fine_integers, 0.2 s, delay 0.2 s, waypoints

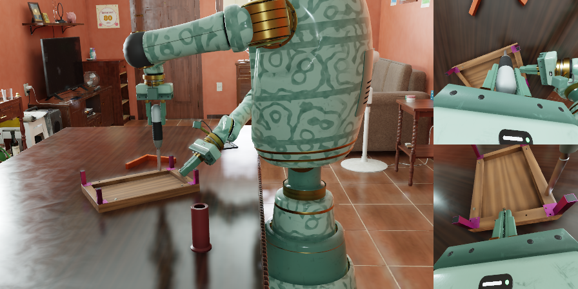R 378 34 38, 50 66 -56, 79 -61 -1, 2. L 481 7 193, 1 -1 -100, -95 -31 0, 32. Base. Camera -227 1250 483, 36 -90 -26, -93 -37 -3
37821,3352,3801,-22028,-10830,-11661,174,48077,736,19265,25339,-18489,171,3200,0,0,0

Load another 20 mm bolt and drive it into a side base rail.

37870,3335,3498,-22139,-10817,-11530,0,48022,774,20270,25293,-18459,258,2197,-22,-20,-5
